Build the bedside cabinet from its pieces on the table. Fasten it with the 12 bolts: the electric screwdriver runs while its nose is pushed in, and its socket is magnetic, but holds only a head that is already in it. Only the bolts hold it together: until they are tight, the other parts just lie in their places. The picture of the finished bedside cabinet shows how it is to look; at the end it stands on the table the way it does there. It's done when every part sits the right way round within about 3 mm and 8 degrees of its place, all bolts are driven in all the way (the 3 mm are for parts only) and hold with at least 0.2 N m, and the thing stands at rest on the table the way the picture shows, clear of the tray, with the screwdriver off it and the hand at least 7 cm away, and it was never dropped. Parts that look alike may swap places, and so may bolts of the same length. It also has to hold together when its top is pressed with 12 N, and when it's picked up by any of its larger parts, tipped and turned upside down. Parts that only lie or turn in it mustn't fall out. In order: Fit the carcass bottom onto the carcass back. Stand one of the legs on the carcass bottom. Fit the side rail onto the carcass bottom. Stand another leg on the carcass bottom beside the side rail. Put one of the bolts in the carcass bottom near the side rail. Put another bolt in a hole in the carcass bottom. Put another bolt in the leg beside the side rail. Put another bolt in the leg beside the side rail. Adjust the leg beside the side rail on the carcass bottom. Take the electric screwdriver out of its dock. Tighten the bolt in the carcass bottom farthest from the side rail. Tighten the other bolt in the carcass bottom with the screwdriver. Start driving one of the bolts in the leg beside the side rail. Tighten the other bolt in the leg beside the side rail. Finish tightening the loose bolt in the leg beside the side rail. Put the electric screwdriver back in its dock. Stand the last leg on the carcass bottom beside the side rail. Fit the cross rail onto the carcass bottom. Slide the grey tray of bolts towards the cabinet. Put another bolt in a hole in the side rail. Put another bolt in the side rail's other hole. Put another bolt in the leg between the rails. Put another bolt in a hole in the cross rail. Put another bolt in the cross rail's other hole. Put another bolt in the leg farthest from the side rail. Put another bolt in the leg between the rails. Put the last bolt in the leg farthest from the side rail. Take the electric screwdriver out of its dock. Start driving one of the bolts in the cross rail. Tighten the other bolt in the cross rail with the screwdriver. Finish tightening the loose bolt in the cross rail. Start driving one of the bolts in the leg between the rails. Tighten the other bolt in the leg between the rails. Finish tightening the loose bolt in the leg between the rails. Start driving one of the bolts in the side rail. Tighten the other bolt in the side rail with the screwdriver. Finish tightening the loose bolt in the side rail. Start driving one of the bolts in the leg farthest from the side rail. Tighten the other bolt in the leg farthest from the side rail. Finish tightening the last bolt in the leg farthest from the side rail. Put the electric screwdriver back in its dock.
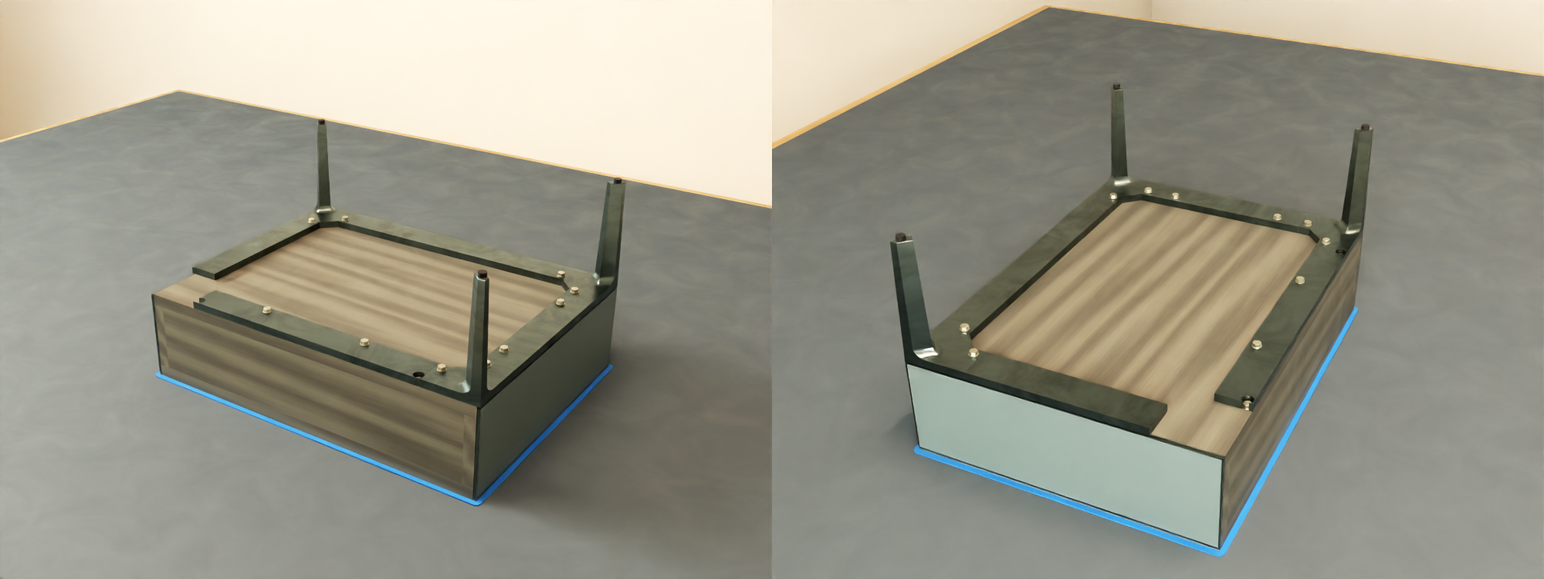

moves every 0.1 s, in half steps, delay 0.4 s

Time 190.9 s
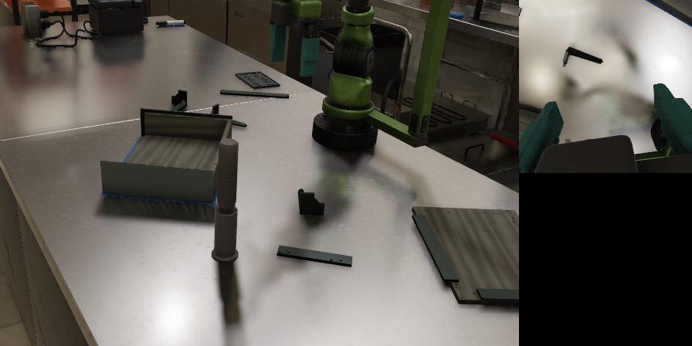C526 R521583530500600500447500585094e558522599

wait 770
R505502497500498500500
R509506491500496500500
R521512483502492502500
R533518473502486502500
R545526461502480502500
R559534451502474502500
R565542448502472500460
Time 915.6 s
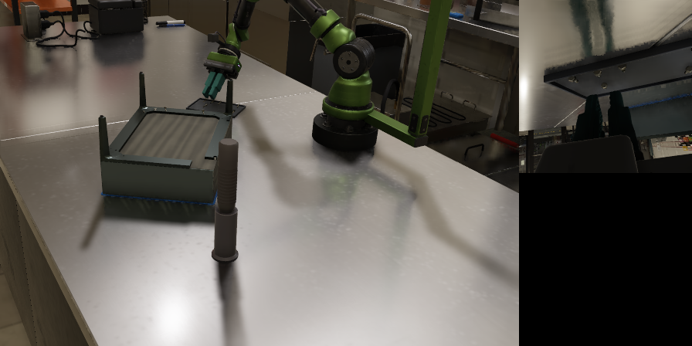C526 R472645659466568435589500454011e510553642

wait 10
R498500498e493504493
R497504495
R495510491e486510488
R492514489
R492514487e482512485
R494512487
R495510491
R495506493
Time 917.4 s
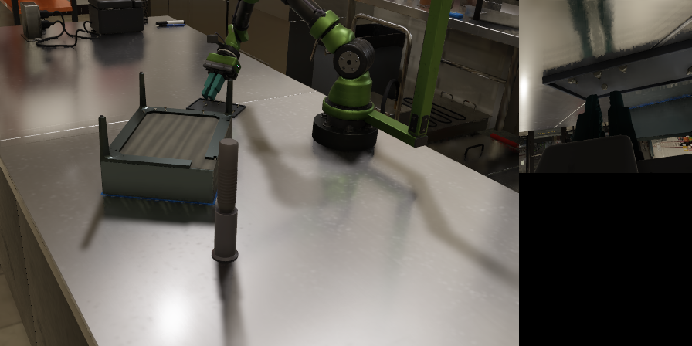C526 R471646658466568435589500454011e508554641

R497504495
hold
hold
R500500500500500500489
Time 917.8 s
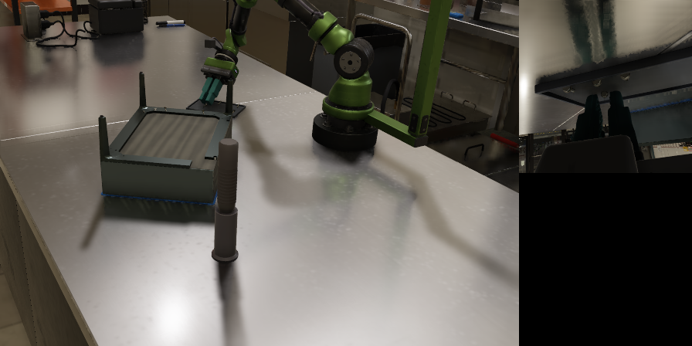C526 R470648655466568435589500454011e506556638

hold
hold
hold
hold
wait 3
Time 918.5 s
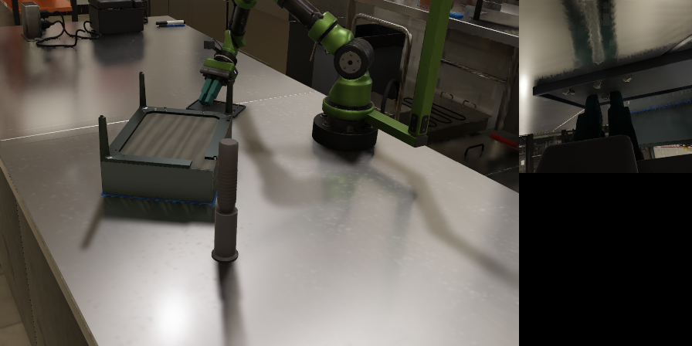C526 R469649655466568435589500454010e506556638

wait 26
R500494500
R502486498
R509474497504500501500
R517460497508502501500
R529448495512502502500
R540438490518500503500
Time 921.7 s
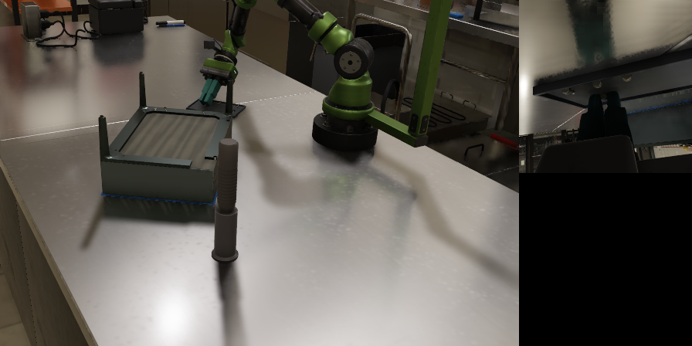C526 R469648655466568435589500454006e506556638

R549430484524500504500
R553426474526500502500
R548422467528498500500
R539422460529496499500
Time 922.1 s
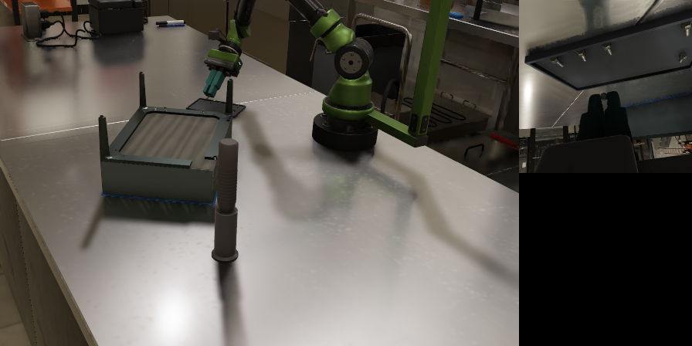C526 R473640654464571439588504453006e511548633

R530428450527494498500
R521436443525492496500
R509442435526492492500
R496446426528492490500
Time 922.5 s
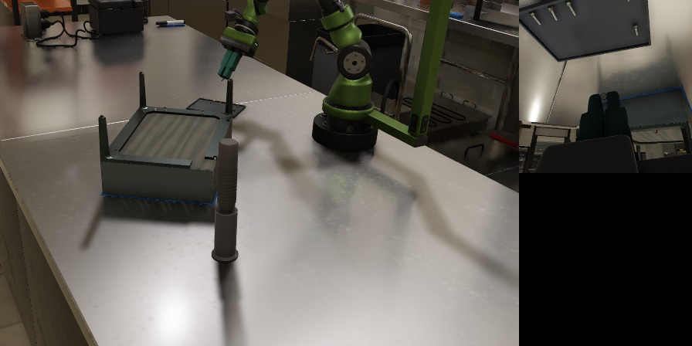C526 R484625649462581454588515455006e529530619

R486456421528492488500
R480470420529494484500
R477486417528494480500
R477498417528496480500
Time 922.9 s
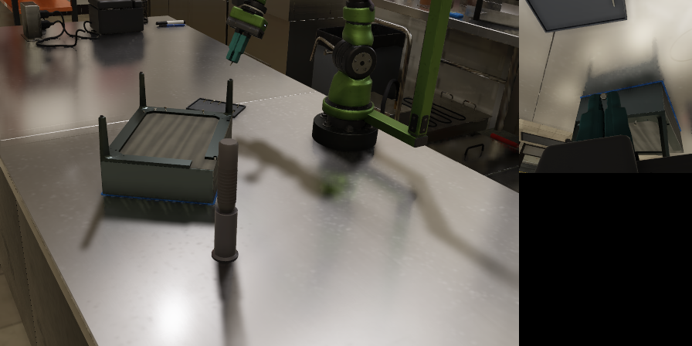C526 R489611637467589469591521463006e564521617

R478510422528498480500
R479520428528500480500
R482530434528502480500
R486538439529504480500
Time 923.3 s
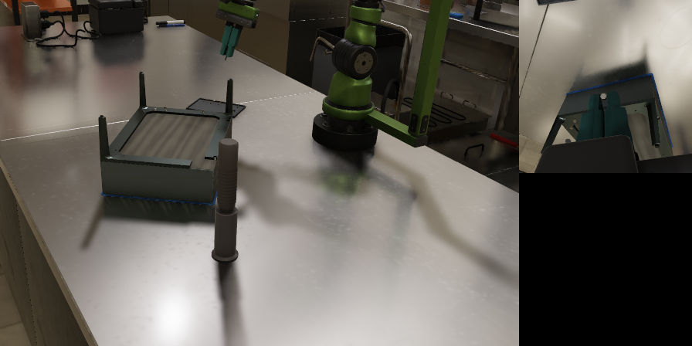C526 R485604619478597488595518473006e570521618

R490546446529506482500
R495550453529508482500
R501550458531508485500
R502550460531508487500
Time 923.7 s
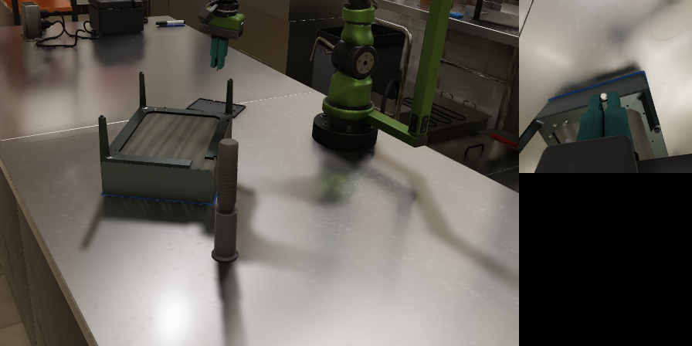C526 R481608604493599509597509476006e556521609

R503546466526508488500
R504540474520508489500
R503528482513504494500
R502516490509502497500
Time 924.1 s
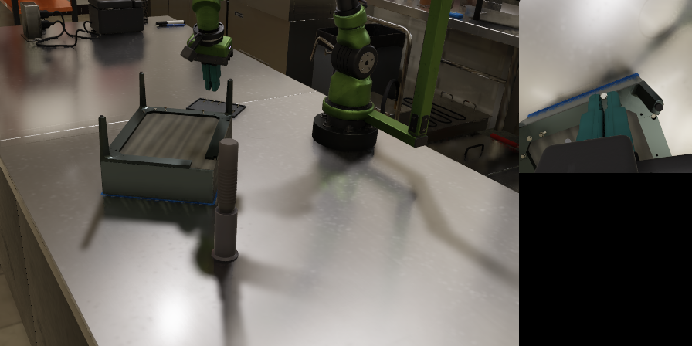C526 R480618593507595532596502472006e541526595

hold
R500502498500500498500
hold
hold
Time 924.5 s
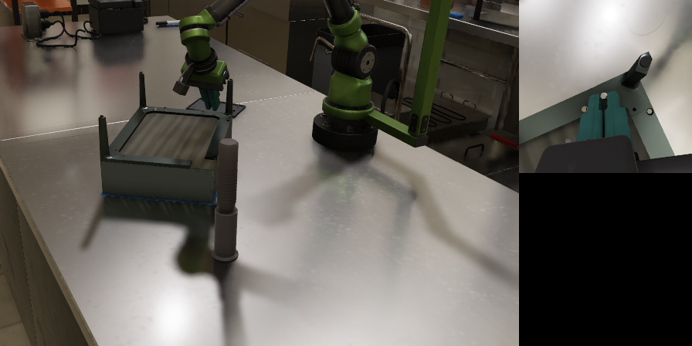C526 R480626587516587546594500467006e532534584

hold
hold
hold
hold
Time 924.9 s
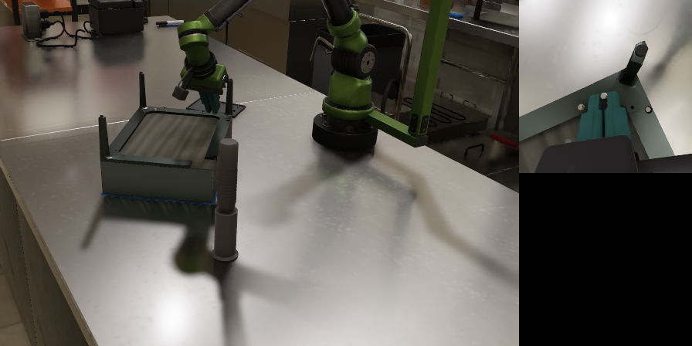C526 R481627586517587547594499467006e531535583

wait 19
R498502502
R498504502
R498506502
R498506500
R498508500
R500506500
R502506500
hold
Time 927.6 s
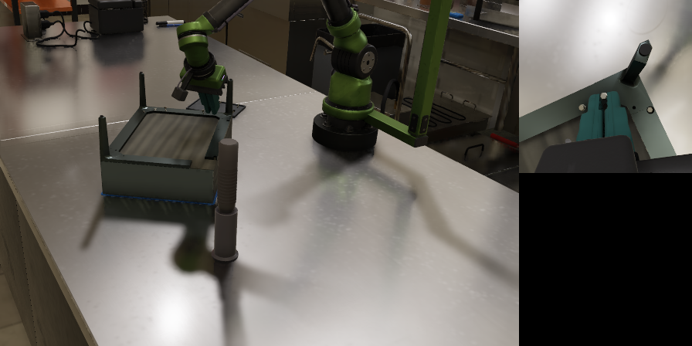C526 R480628587517587547594499467006e531535582

R500504500
hold
hold
hold
